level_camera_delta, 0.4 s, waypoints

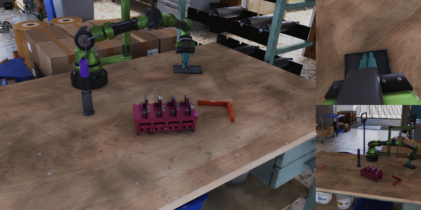R 157 597 1470, 1 76 -65, -100 0 -1, 6. Camera 631, 1 49 87, 100 -2 0

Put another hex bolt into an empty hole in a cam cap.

R475446479494501515494
